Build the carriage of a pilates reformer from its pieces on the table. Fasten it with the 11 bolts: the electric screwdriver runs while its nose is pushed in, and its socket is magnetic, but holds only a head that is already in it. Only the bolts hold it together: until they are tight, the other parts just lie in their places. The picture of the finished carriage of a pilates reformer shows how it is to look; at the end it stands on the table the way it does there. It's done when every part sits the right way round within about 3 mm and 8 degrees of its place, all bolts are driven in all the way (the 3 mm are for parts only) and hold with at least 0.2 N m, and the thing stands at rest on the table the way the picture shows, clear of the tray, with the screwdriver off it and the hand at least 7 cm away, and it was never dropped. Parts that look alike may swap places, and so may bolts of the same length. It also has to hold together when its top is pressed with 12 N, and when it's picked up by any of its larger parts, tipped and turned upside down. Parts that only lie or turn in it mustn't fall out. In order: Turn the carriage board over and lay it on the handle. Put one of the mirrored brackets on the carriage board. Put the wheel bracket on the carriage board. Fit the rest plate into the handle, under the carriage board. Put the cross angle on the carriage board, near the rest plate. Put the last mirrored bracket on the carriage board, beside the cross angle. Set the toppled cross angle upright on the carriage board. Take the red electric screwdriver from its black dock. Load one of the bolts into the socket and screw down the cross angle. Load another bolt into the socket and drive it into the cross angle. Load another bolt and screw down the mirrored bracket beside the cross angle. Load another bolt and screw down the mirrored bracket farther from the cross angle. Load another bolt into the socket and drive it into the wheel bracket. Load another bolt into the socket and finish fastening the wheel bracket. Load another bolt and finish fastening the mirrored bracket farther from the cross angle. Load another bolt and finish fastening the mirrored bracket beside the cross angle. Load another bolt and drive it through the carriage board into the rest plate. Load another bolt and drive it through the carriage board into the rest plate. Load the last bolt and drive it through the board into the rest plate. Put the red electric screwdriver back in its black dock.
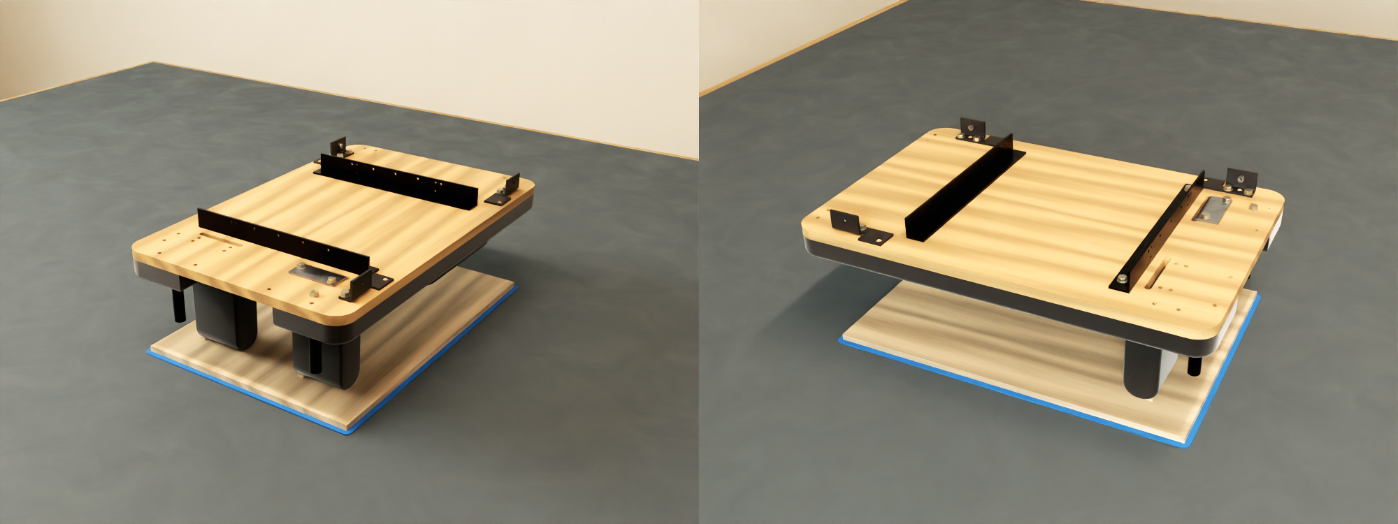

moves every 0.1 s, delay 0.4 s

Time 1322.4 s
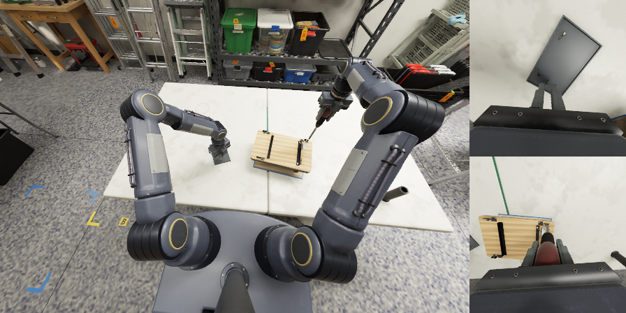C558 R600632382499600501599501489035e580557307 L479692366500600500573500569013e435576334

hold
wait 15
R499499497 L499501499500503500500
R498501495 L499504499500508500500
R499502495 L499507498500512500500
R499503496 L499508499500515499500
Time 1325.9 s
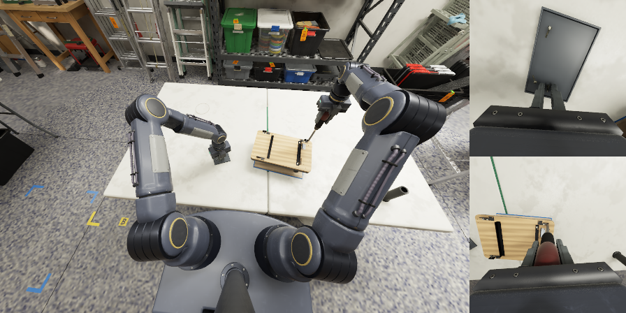C558 R600636381500600501599500489035e580557306 L479698366500600500589500546013e434582337

hold
hold
hold
hold
R499499498
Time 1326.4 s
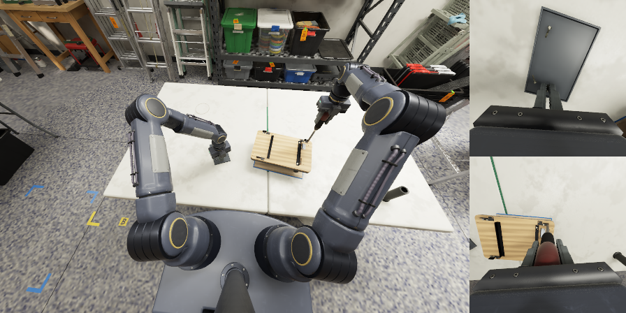C558 R600636381499600501599501489035e580557306 L479698366500600500589500546006e434582337

R499501498
R499503499
R499504499
R500504499
hold
hold
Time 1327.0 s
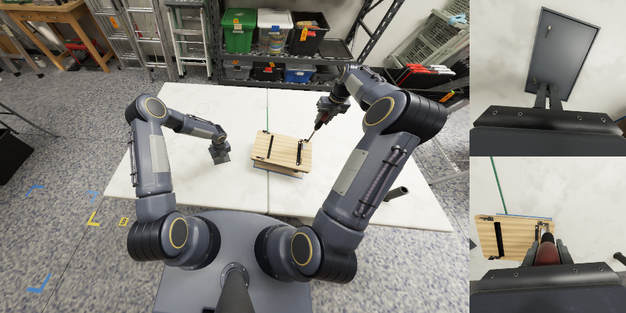C558 R600637380499600501599501489035e580557306 L479698366500600500589500546006e434582337

hold
R499502498
R499503498
hold
R500504499
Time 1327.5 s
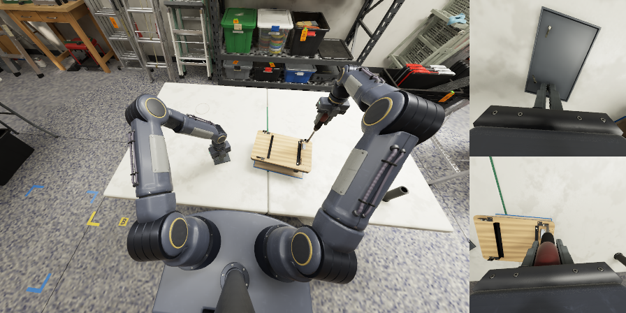C558 R600638381499600501599501489035e581557307 L479698367500600500589500546006e434582337

hold
R499504499
R499504498
hold
hold
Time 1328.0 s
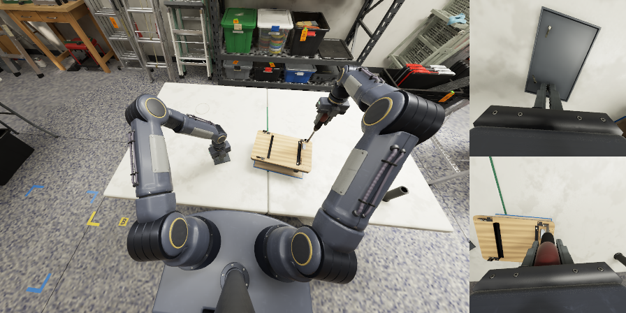C558 R600638381500600501599501489035e581557307 L479698367500600500589500546006e434582337

hold
R500504498
hold
R500504498
hold
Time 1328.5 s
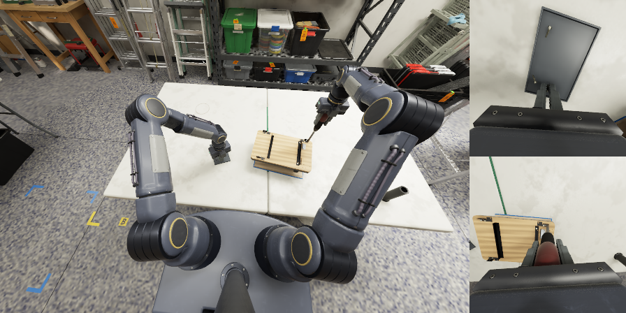C558 R600638381500600501599500489035e581557307 L479698367500600500589500546006e434582337

hold
R499504498
hold
hold
hold
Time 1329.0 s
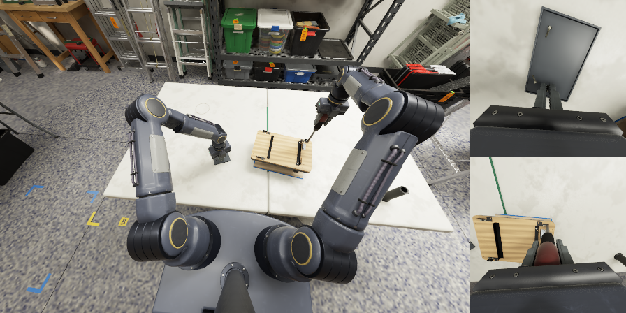C558 R600638381499600501599501489035e581557307 L479698367500600500589500546006e434582337

hold
hold
hold
R500504498 L500499501
L500499502
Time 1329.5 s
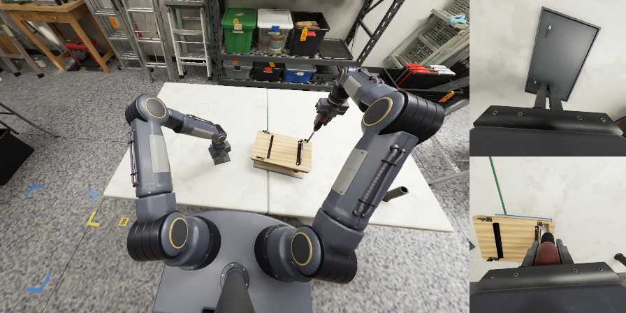C558 R600639381500600501599501489035e581557307 L479698367500600500589500546006e434582337

L500499502
R499504498 L500500501500500500514
R499505498 L500500500500500500504
hold
L501499498
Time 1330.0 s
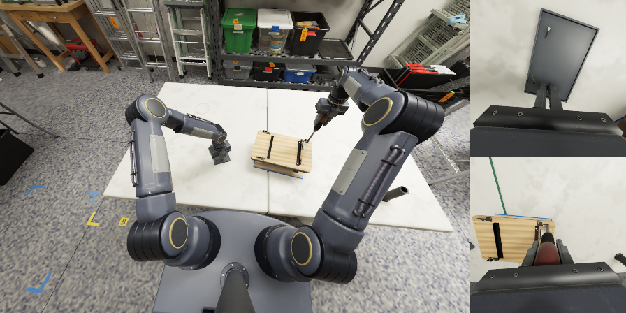C558 R600639381499600501599501489035e581558307 L479698367500600500589500546006e434582337

L502500496
L502500496
L501500496
R500505499 L501501497
hold
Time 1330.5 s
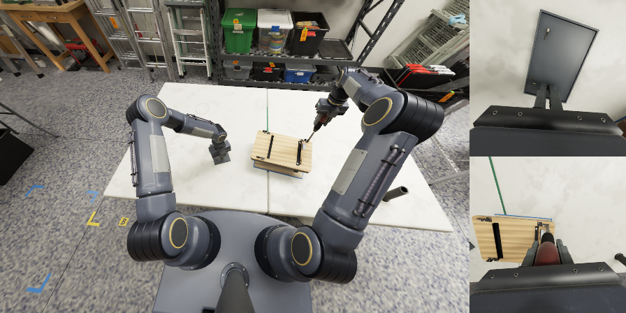C558 R600639381500600501599500489035e581557307 L479698368500600500589500546006e434582337

hold
R499504498 L500500499500500500490
hold
hold
R499505498
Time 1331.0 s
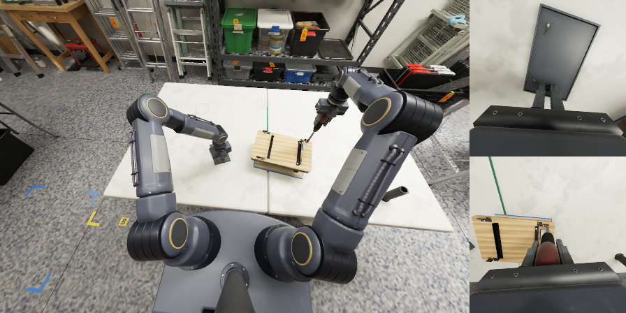C558 R600639381499600501599501489035e581558308 L480698366500600500589500546010e435582337

hold
hold
hold
hold
L500500499500500500515
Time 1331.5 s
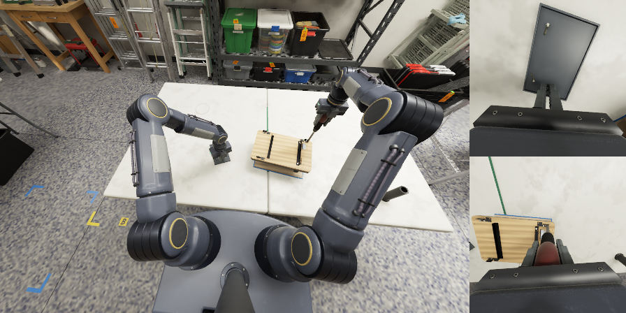C558 R600640381500600501599500489035e581558307 L480698366500600500589500546006e435582337

L500500499500500500504
L500499499
L500496499
L500492499
R500504498 L501488499
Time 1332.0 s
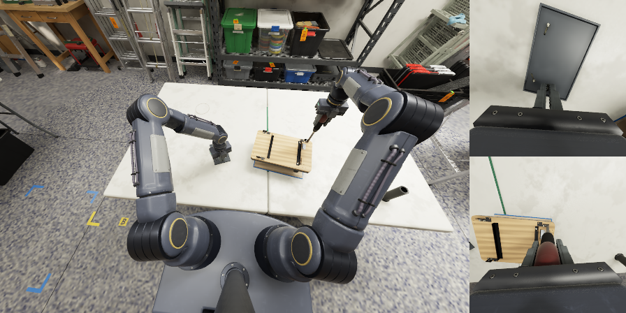C558 R600640381500600501599500489035e581558307 L480698366500600500589500546006e435582337

L501488499
L500489499
L500492499
R500505498 L500496499
hold
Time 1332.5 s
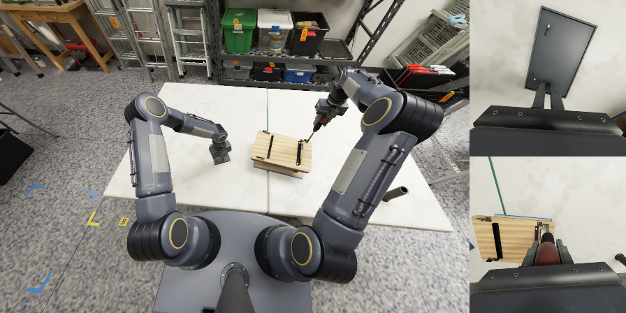C558 R600640381500600501599500489035e581558307 L480696366500600500589500547010e435580336

hold
hold
R499505498
hold
hold
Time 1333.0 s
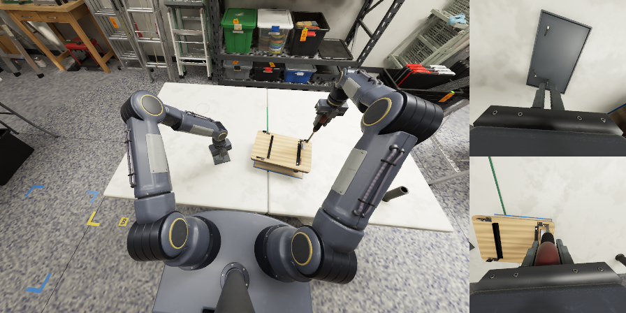C558 R600640381499600501599501489035e581558307 L480692366500600500589500546010e434578335

R500505498
hold
hold
hold
hold
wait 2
